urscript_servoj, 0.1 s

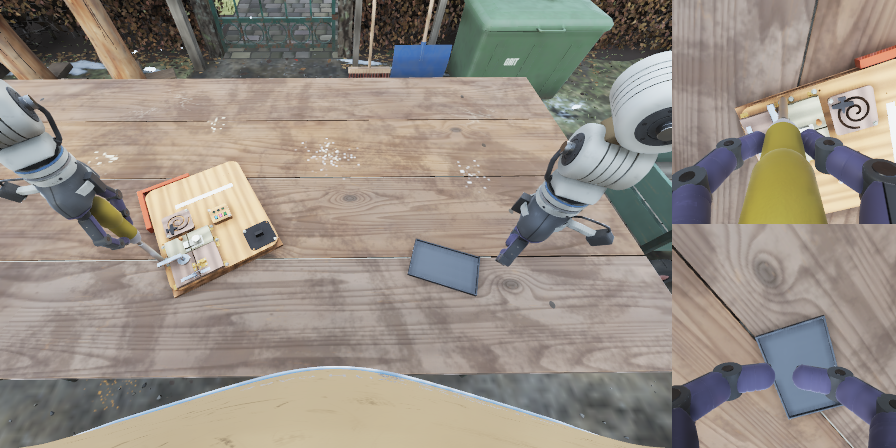R joints 103 48 -114 117 -73 0 17, 339 -319 117, -1 -1 -100, -77 64 0, 11, tips 0 -14 130, 0 13 131. L joints 117 54 -124 108 -73 11 -25, 360 383 156, -2 -2 -100, 97 24 -2, 22, tips 0 19 145, 0 -20 146. Torso joints 495. Base. Head 0 57. Camera 92 1 591, 54 0 -84, 0 -100 0
servoj([1.8048, 0.8442, -1.9939, 2.0409, -1.2751, 0.0076, 0.2945]) # right
rq_move(233) # right
set_thumb([0.000, -0.014, 0.130]) # right
set_index([0.000, 0.013, 0.131]) # right
servoj([2.0368, 0.9461, -2.1714, 1.8919, -1.2655, 0.1876, -0.4395]) # left
rq_move(211) # left
set_thumb([0.000, 0.019, 0.145]) # left
set_index([0.000, -0.020, 0.146]) # left
set_torso([0.495])
set_base([0.000, 0.000, 0.0000])
set_head([-0.0012, 0.9943])

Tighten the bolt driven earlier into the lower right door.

set_index([0.000, 0.013, 0.130]) # right
servoj([2.0329, 0.9478, -2.1698, 1.9029, -1.2630, 0.1813, -0.4299]) # left
rq_move(241) # left
set_thumb([0.000, -0.012, 0.130]) # left
set_index([0.000, 0.023, 0.119]) # left
